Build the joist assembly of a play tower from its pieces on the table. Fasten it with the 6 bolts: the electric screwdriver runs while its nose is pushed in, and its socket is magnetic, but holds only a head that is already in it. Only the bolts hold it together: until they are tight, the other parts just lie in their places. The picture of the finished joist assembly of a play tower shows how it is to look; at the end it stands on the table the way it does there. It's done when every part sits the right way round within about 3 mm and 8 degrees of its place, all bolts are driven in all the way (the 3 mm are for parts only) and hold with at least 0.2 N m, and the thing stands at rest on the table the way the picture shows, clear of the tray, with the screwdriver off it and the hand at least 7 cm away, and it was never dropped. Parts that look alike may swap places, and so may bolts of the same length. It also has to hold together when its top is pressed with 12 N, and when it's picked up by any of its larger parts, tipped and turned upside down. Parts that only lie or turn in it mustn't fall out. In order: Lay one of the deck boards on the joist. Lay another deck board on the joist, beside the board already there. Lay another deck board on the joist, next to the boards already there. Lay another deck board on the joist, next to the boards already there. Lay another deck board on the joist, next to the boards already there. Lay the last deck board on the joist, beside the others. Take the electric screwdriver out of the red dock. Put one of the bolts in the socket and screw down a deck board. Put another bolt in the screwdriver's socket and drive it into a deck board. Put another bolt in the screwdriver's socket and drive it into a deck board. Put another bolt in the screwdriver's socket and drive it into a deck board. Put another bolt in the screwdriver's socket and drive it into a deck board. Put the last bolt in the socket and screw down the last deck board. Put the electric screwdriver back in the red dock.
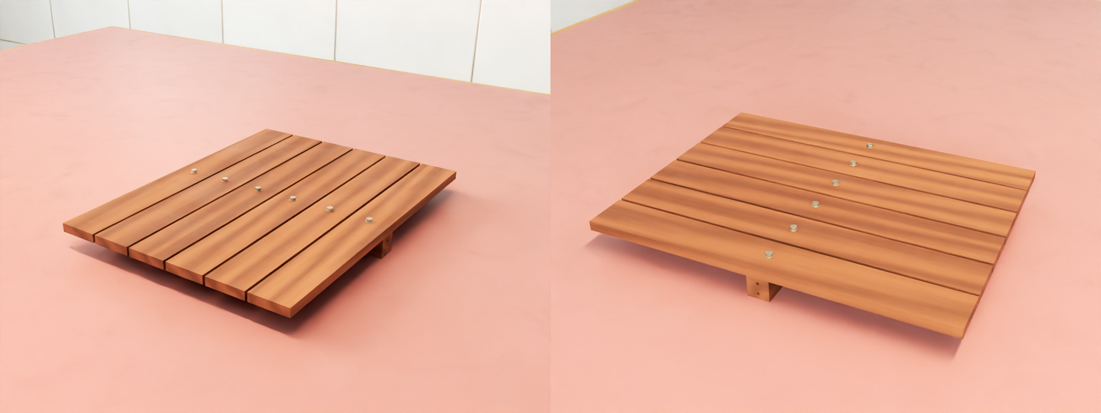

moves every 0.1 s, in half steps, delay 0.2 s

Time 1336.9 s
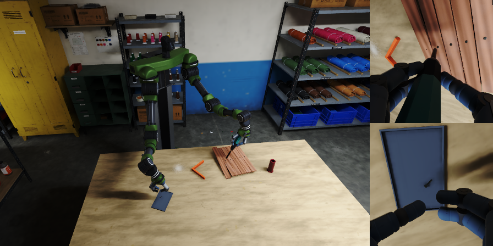C535 R457794476500600500404500529012t500485629i512514630m488514630e436752567 L594763556455589492589544484018t500517644i512482647m488481647e557723635

R494554487500504500500t500502499i500499500m500499500
R494564483500506500500t500503498i500497499m500498499
R495556489m500497499
R497542495499504498500t500502499
R500526500t500502500
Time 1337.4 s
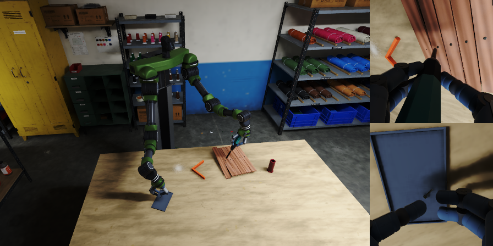C535 R456803474500600500405500531010t500486629i512513630m488514630e436751566 L594763556455589492589544484018t500517644i512482647m488481647e557723635

R499516503t500499502i500501501m500501501
Rt500498502m500501501
hold
Rt500504501i500496501m500496501
hold
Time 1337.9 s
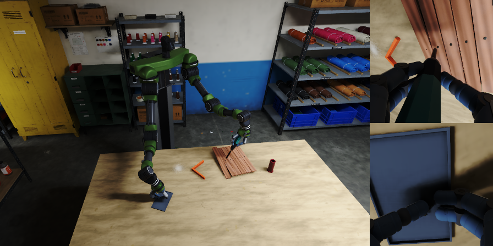C535 R456809473501600500405501533007t500487629i512512630m488512630e436750565 L594763556455589492589544484018t500517644i512482647m488481647e557723635

Rt500505500m500496500
Rt500505500i500495500m500495500
Rt500501499i500499499m500499499
Rt500503498i500498499m500498499
Rt500503498i500498499m500498499
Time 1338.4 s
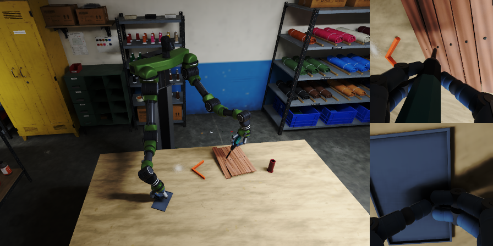C535 R456809473501600500405501533000t500493629i512507630m488506630e436750565 L594763556455589492589544484018t500517644i512482647m488481647e557723635

hold
Rm500498500
hold
hold
hold
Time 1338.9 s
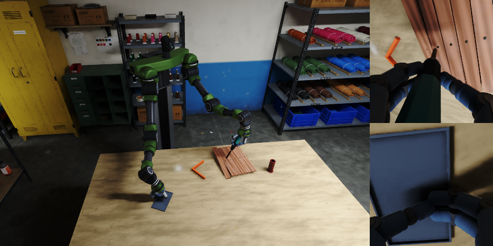C535 R456809473501600500405500533000t500495628i512505629m488505630e436750565 L594763556455589492589544484018t500517644i512482647m488481647e557723635

hold
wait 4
R501496502t500504498i500497499m500497498
R501492502t500506497i500495498m500495498
R501482502
R499468503t500505497m500495497
